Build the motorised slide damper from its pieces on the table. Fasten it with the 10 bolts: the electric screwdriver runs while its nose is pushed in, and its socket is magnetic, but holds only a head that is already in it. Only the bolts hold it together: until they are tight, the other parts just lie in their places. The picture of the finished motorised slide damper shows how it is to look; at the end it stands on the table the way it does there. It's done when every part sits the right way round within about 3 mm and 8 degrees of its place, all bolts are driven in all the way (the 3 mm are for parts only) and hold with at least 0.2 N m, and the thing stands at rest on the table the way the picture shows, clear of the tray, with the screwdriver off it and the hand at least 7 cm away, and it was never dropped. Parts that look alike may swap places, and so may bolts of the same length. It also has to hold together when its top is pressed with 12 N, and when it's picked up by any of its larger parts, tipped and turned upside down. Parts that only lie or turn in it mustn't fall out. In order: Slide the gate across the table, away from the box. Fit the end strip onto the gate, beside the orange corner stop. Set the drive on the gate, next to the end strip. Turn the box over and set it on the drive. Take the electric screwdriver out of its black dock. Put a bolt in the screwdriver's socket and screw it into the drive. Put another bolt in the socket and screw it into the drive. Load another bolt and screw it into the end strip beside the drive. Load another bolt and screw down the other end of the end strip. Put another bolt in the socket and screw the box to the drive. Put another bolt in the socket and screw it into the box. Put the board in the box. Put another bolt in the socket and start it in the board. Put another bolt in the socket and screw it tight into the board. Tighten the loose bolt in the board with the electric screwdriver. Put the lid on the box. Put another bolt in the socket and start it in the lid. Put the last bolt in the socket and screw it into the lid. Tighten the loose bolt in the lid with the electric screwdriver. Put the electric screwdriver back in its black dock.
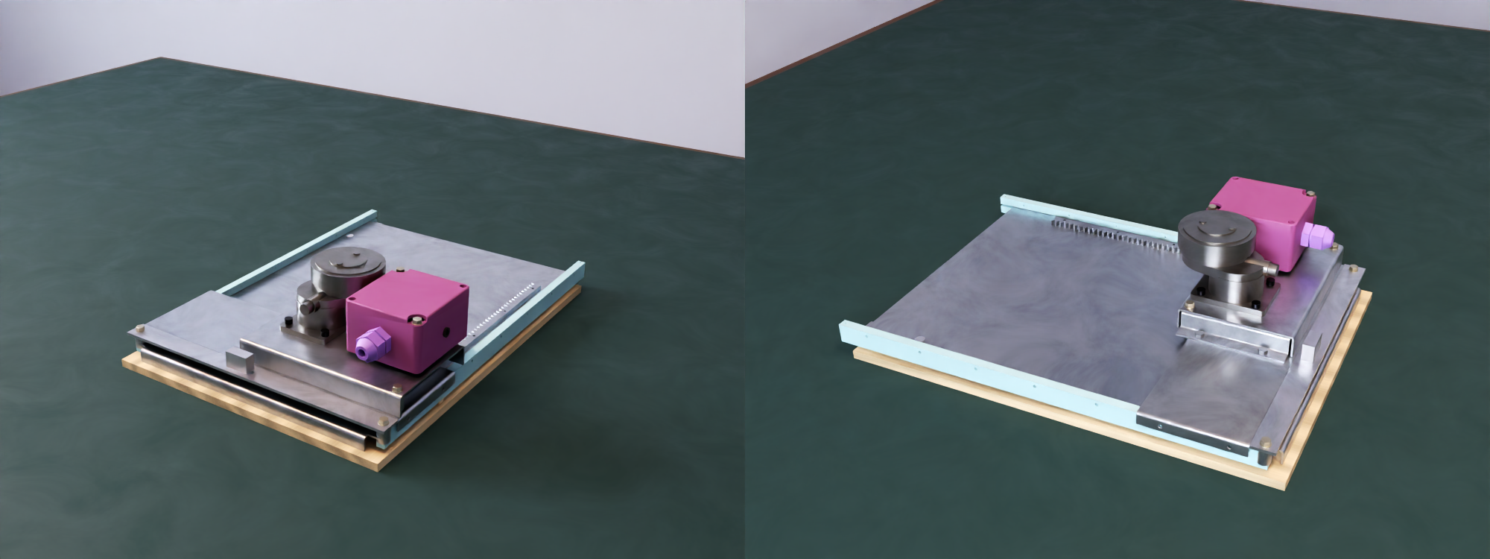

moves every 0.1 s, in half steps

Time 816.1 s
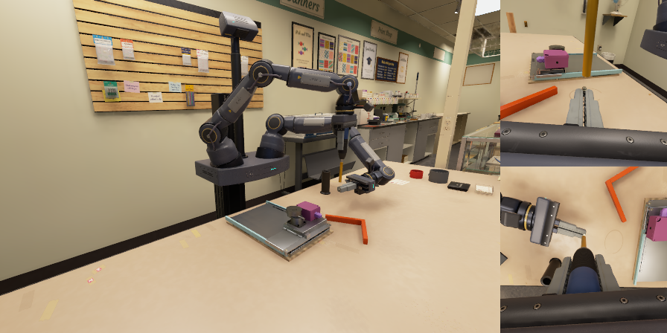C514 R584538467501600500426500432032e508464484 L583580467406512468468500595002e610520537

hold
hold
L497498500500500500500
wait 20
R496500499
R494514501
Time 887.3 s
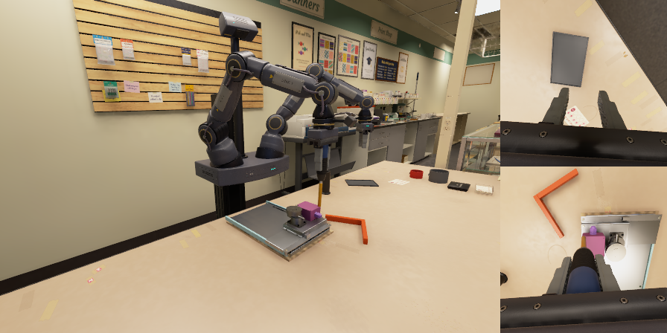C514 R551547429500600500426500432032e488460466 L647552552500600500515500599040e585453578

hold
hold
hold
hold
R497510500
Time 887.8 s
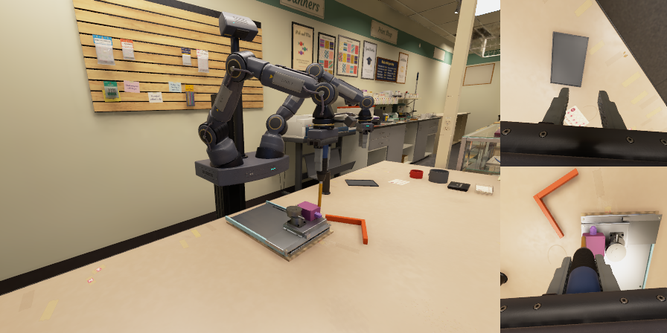C514 R551548429500600500426500432032e488460466 L647552552500600500515500599040e585453578

hold
hold
hold
R496510499
hold
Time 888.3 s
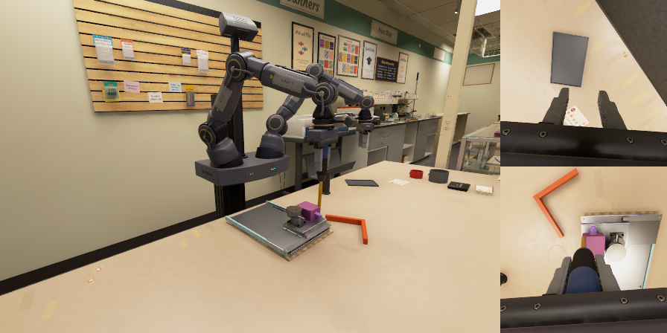C514 R551548429500600500426500432032e488460466 L647552552500600500515500599040e585453578

hold
R497510500
hold
hold
hold
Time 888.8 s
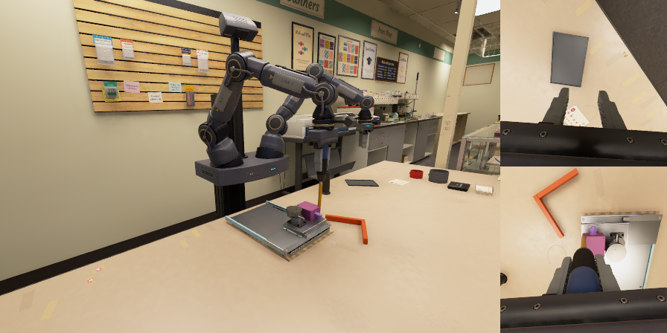C514 R551548429500600500426500432032e488460466 L647552552500600500515500599040e585453578

hold
hold
hold
R497510500
hold
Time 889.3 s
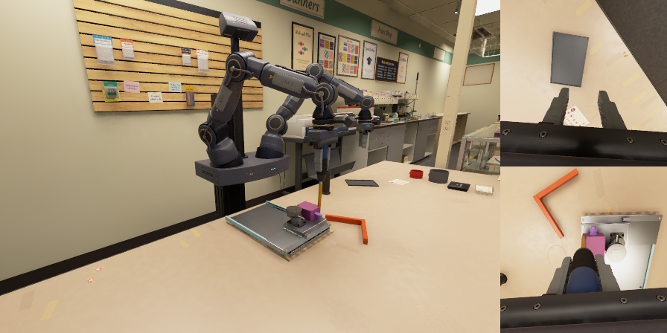C514 R551548429500600500426500432032e488460466 L647552552500600500515500599040e585453578

hold
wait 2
Re508500506
hold
R496500499
R493484500
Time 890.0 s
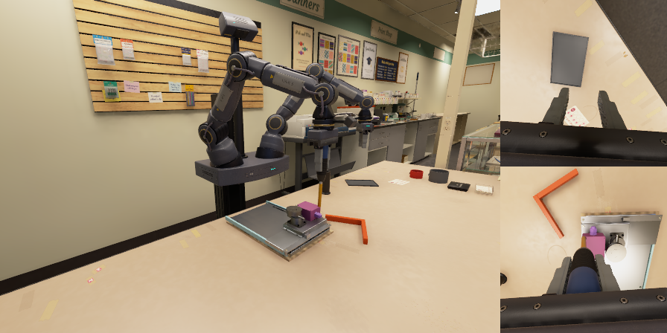C514 R551548429500600500426500432032e489460467 L647552552500600500515500599040e585453578

R473478503
R444482509
R425490515
R420496516
R432500513
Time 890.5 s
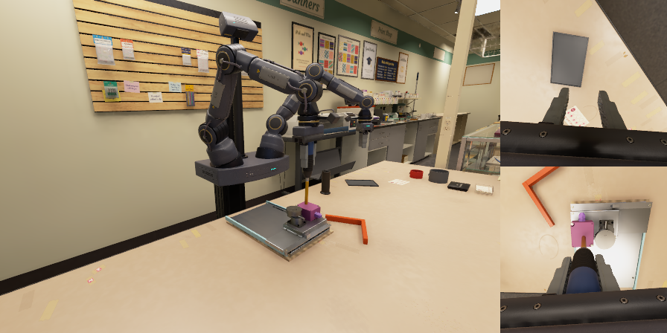C514 R538545431501600500426500432032e478453470 L647552552500600500515500599040e584453578

R455504507
R480504503
hold
hold
hold
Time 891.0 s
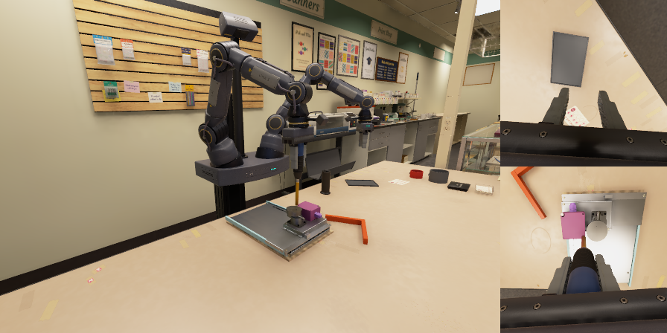C514 R533546432500600500426500432032e474451471 L647552552500600500515500599040e585453578

hold
hold
hold
hold
hold
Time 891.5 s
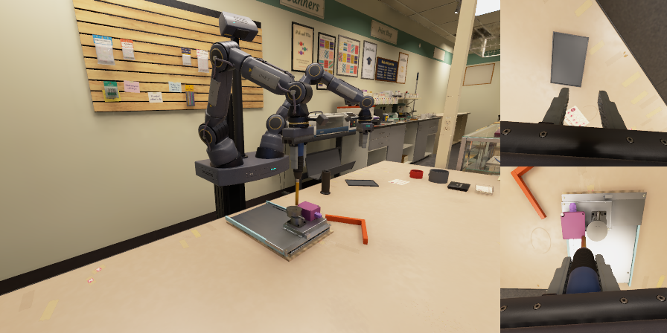C514 R533546432500600500426500432032e474451471 L647552552500600500515500599040e585453578

hold
hold
hold
hold
hold
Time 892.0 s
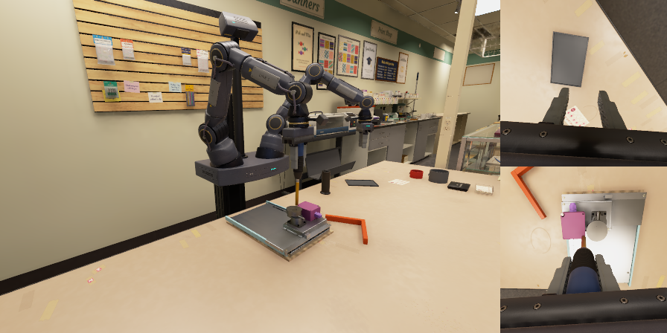C514 R533546432500600500426500432032e474451471 L647552552500600500515500599040e585453578

hold
hold
hold
hold
hold
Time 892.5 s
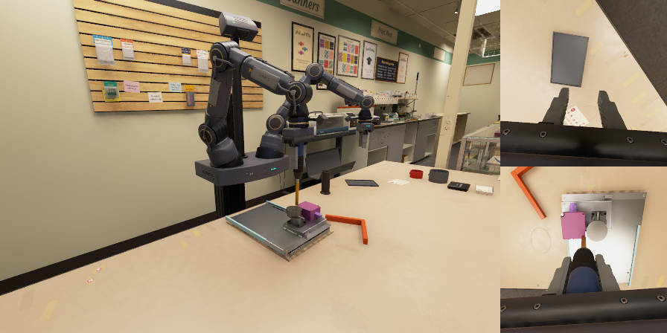C514 R533546432500600500426500432032e474451471 L647552552500600500515500599040e585453578

hold
hold
hold
hold
hold
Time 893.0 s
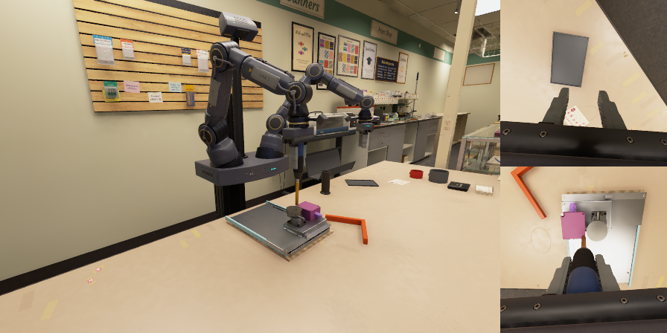C514 R533546432500600500426500432032e474451471 L647552552500600500515500599040e585453578

hold
hold
hold
hold
hold
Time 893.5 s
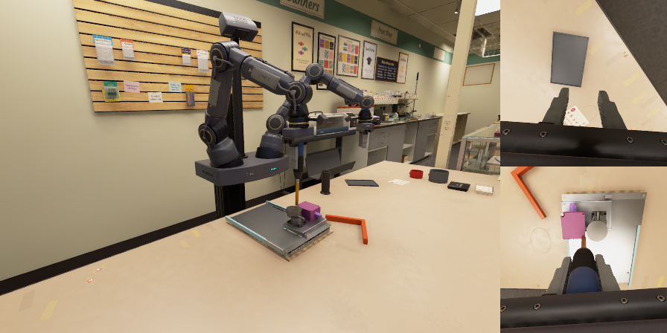C514 R533546432500600500426500432032e474451471 L647552552500600500515500599040e585453578

hold
hold
hold
hold
hold
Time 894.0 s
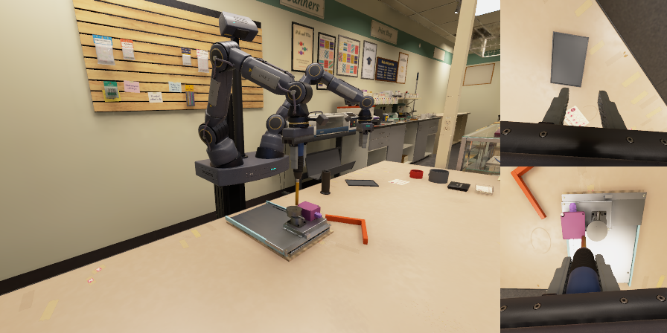C514 R533546432500600500426500432032e474451471 L647552552500600500515500599040e585453578

hold
hold
hold
hold
hold
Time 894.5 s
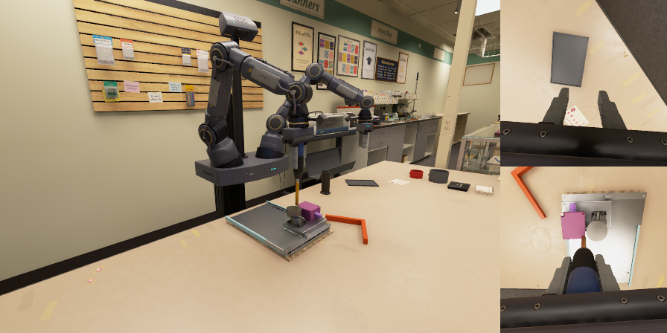C514 R533546432500600500426500432032e474451471 L647552552500600500515500599040e585453578

hold
hold
hold
hold
hold
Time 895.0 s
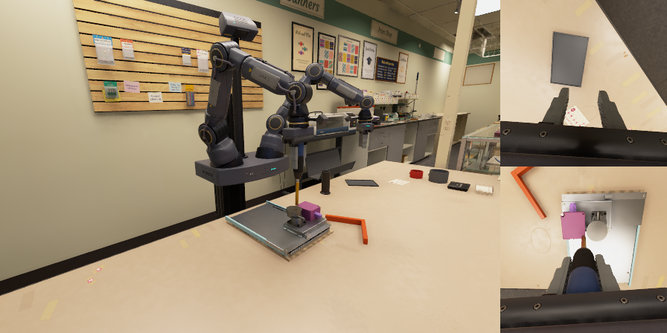C514 R533546432500600500426500432032e474451471 L647552552500600500515500599040e585453578

hold
hold
hold
hold
hold
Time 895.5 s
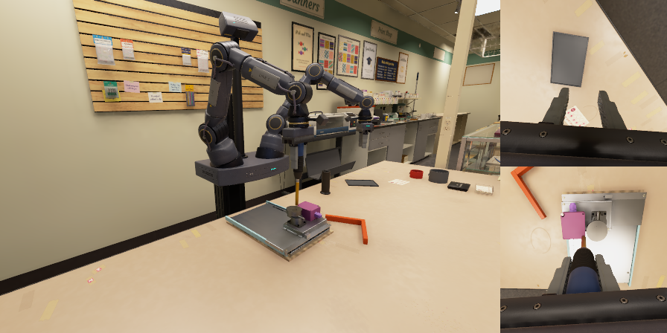C514 R533546432500600500426500432032e474451471 L647552552500600500515500599040e585453578

hold
hold
hold
hold
hold
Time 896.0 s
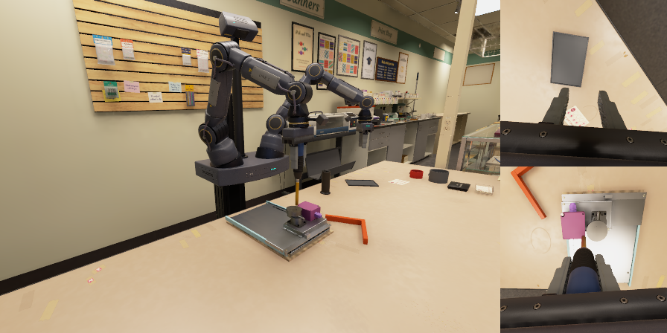C514 R533546432500600500426500432032e474451471 L647552552500600500515500599040e585453578

hold
hold
hold
hold
hold
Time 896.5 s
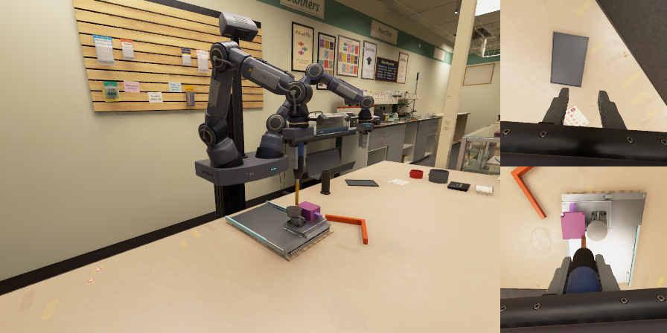C514 R533546432500600500426500432032e474451471 L647552552500600500515500599040e585453578

hold
hold
hold
hold
hold
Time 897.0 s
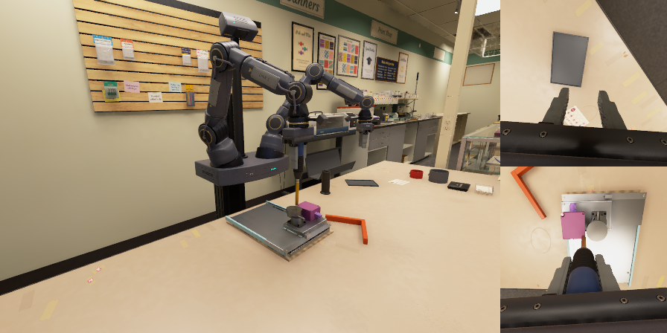C514 R533546432500600500426500432032e474451471 L647552552500600500515500599040e585453578

hold
hold
hold
hold
hold
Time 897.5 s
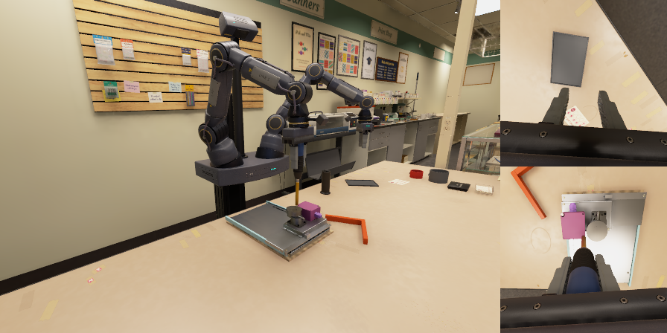C514 R533546432500600500426500432032e474451471 L647552552500600500515500599040e585453578

hold
hold
hold
hold
hold
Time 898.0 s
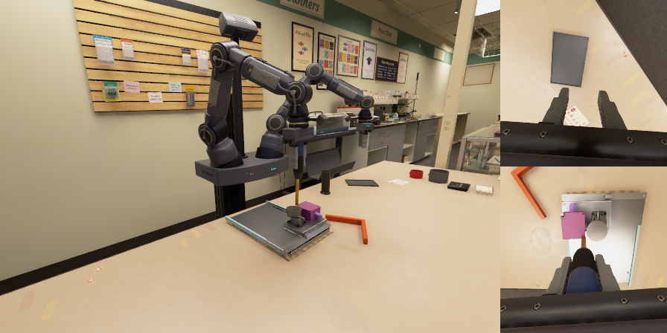C514 R533546432500600500426500432032e474451471 L647552552500600500515500599040e585453578

hold
hold
hold
hold
hold
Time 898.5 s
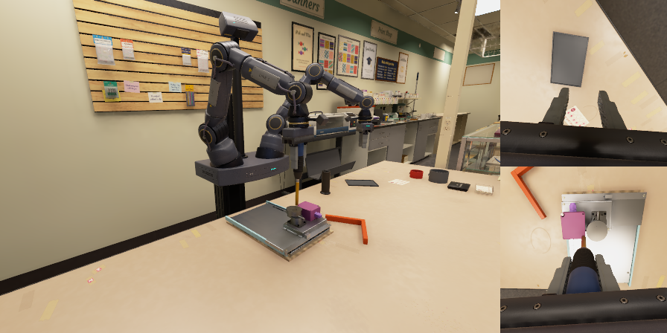C514 R533546432500600500426500432032e474451471 L647552552500600500515500599040e585453578

hold
hold
hold
hold
hold
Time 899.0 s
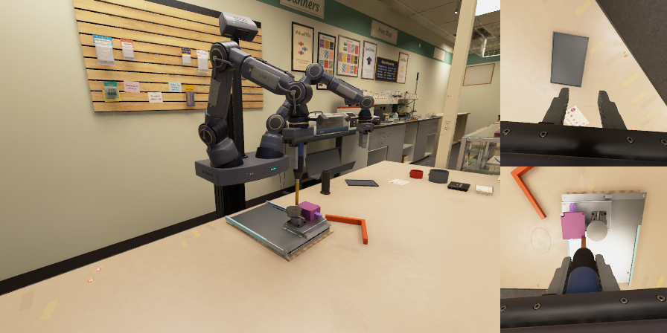C514 R533546432500600500426500432032e474451471 L647552552500600500515500599040e585453578

hold
hold
hold
hold
hold
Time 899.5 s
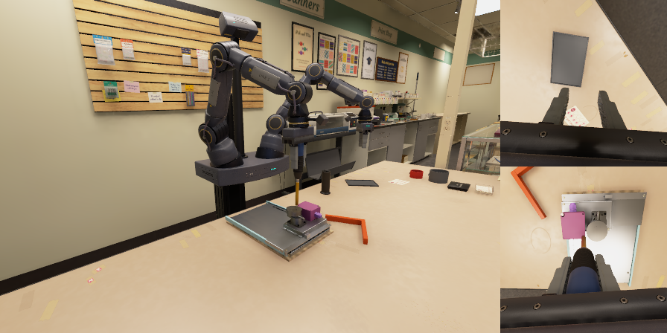C514 R533546432500600500426500432032e474451471 L647552552500600500515500599040e585453578

hold
hold
R497496500
hold
hold
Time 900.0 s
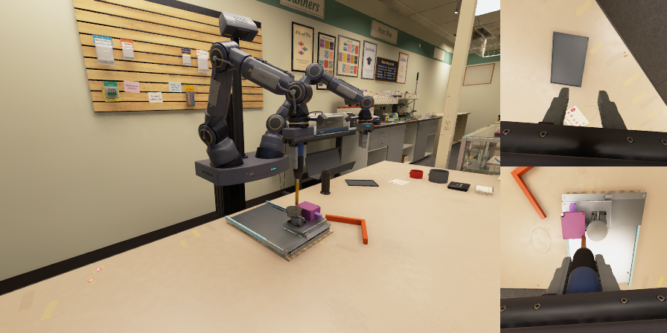C514 R533546432500600500426500432032e474451471 L647552552500600500515500599040e585453578

R497498500
hold
hold
R497498500
hold
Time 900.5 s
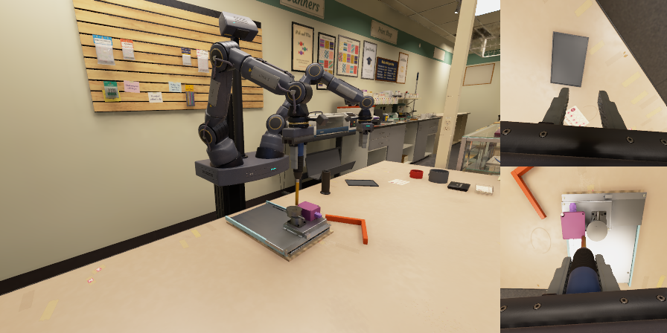C514 R533546432501600500426500432032e474451471 L647552552500600500515500599040e585453578

hold
R497500500
R497504500
R497508500
hold
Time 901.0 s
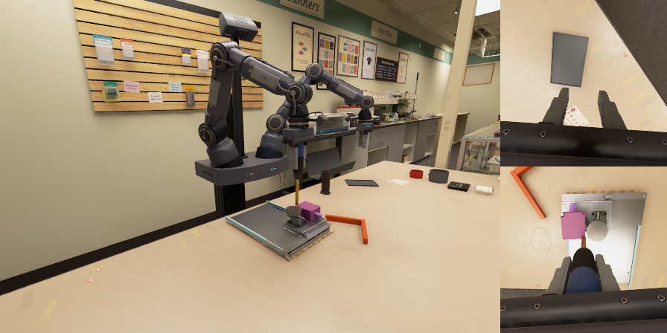C514 R533546432500600500426500432032e474451471 L647552552500600500515500599040e585453578

R497508500
hold
R497508500
hold
R497508500
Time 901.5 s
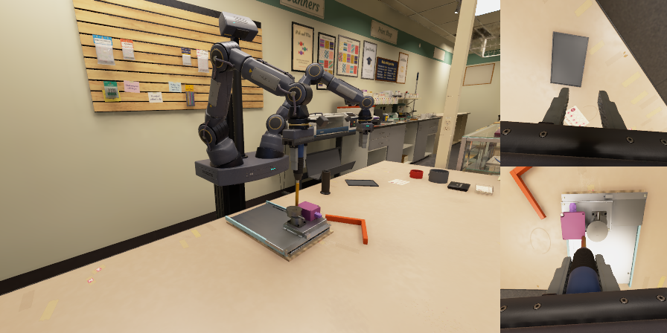C514 R533547432500600500426500432032e475451470 L647552552500600500515500599040e585453578

hold
R496508499
hold
R496508502
R496508502
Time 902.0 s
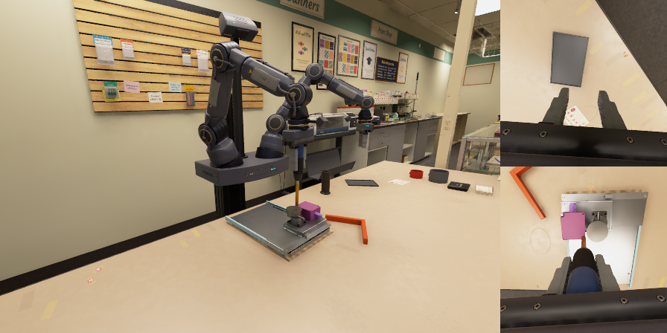C514 R533547432501600500426500432032e475451470 L647552552500600500515500599040e585453578

hold
R497508500
hold
R497510500
hold
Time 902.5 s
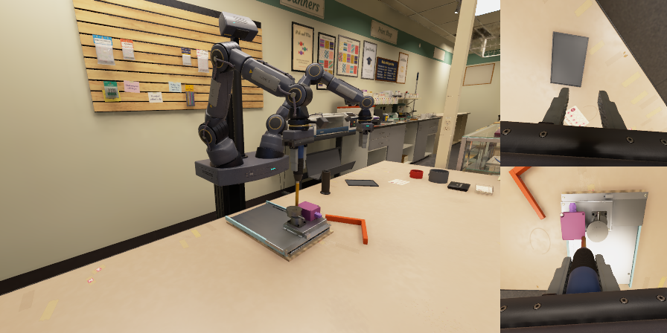C514 R533548432500600500426500432032e475451470 L647552552500600500515500599040e585453578

hold
hold
hold
hold
hold
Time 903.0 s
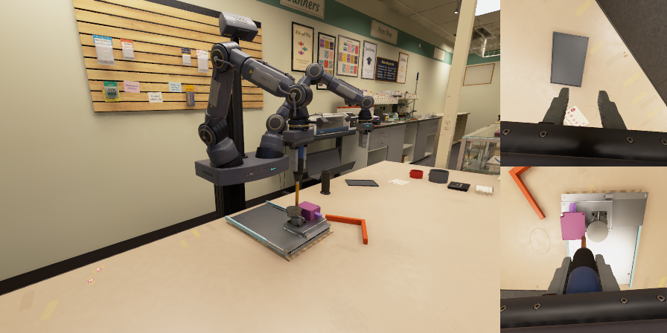C514 R533548432500600500426500432032e475451470 L647552552500600500515500599040e585453578

hold
hold
R496510499
hold
hold
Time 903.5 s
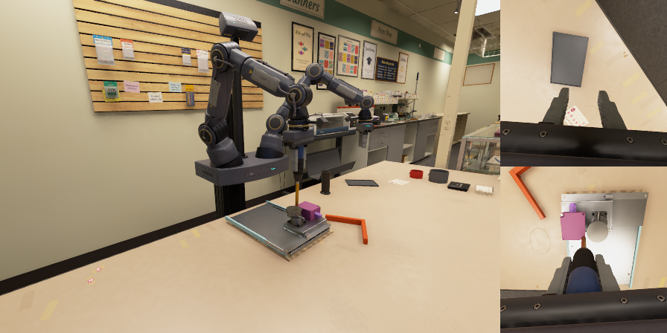C514 R533548432501600500426501432032e475451470 L647552552500600500515500599040e585453578

hold
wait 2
R496508502
hold
hold
R497510500
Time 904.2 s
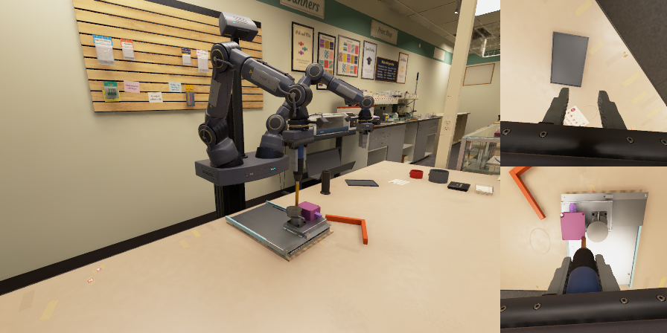C514 R533548432501600500426500432032e475451470 L647552552500600500515500599040e585453578

hold
hold
hold
hold
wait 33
R496504502
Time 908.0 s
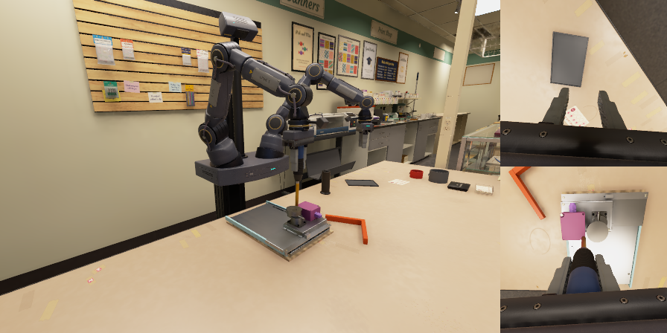C514 R533548432500600500426500432032e475451470 L647552552500600500515500599040e585453578

R497488505
R502470511
R511456525500498500500 L497498500
R526446543
R541458566498496499500
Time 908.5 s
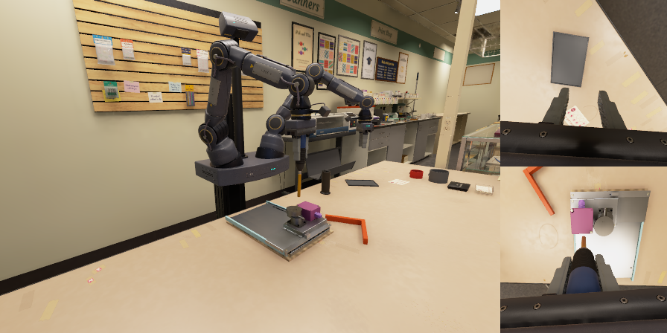C514 R537539439500600500427500432032e474449474 L647552552500600500515500599040e585453578

R549474582498494499500
R550482588500494500500
R549486587501494498500
R554488590501492498500
R556492590
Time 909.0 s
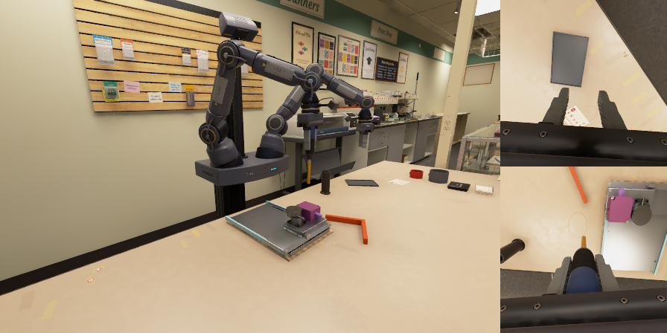C514 R551535462501600499431500427032e480447482 L647552552500600500515500599040e585453578

R556494590498494499500
R556496590498494499500
R558498588498492499500
R559498586501494498500
R554498586501494498500
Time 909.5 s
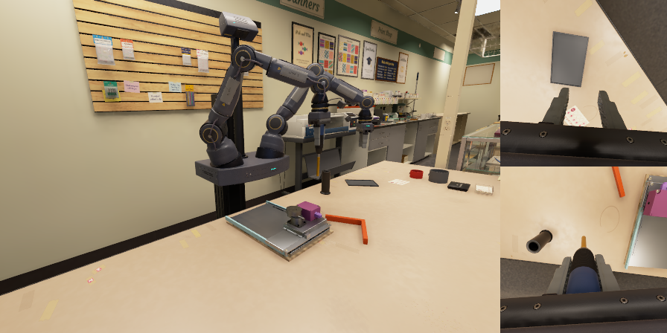C514 R567535484501600499435500424032e491449490 L647552552500600500515500599040e585453578

R552496589500494497500
R550494588498494499500
R547492583498494499500
R545494574500494500500
R539496562501494498500
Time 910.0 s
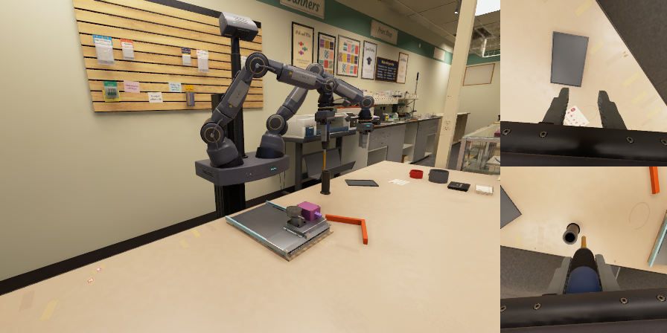C514 R580535506502600498439499420032e503454500 L647552552500600500515500599040e585453578

R528500547
R517500532
R506498516
hold
hold
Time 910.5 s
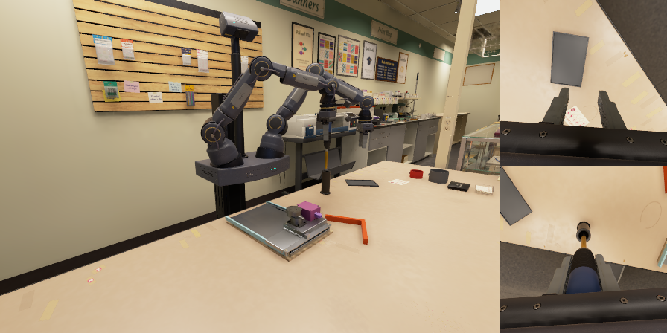C514 R584535511502600498440500420032e507456504 L647552552500600500515500599040e585453578

R498498499
hold
hold
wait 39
R496500502
R496514502
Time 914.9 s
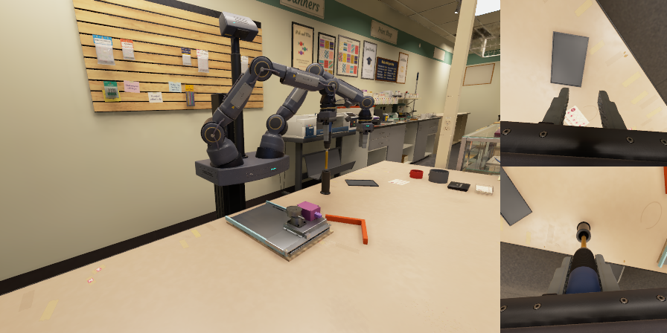C514 R584536511502600498440500420032e507456504 L647552552500600500515500599040e585453578

R497532505
R498556506
R499572504
R499578504
R498578503
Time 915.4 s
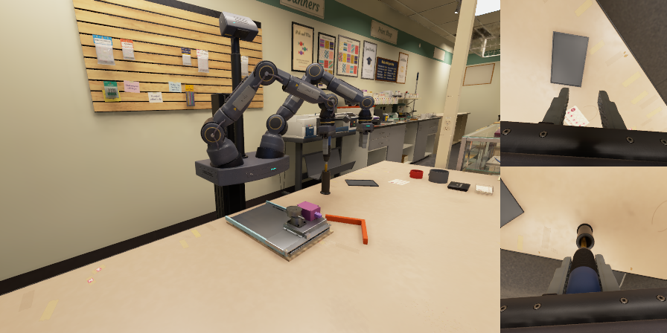C514 R585553512502600498440500420032e512460504 L647552552500600500515500599040e585453578

R498566503
R497550500
R497528498
R495516497
R495512497
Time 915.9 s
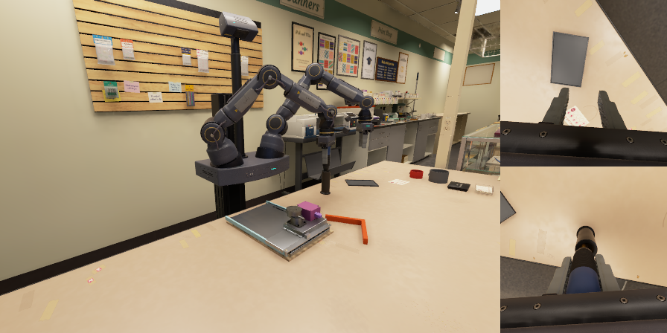C514 R585562512503600499440501420032e515464504 L647552552500600500515500599040e585453578

R495516497
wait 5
R495518497497500500528
hold
hold
hold
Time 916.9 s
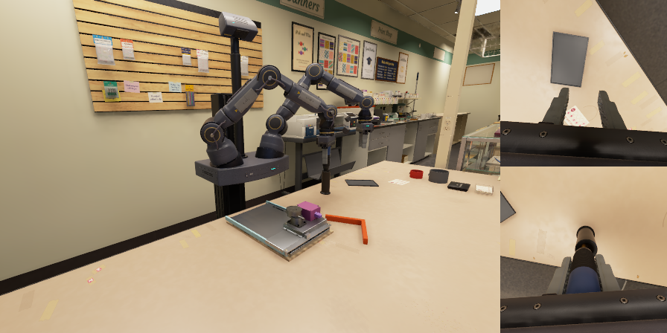C514 R585562512503600498440500420038e516465504 L647552552500600500515500599040e585453578

hold
hold
R494514498
R492500497
R493482495
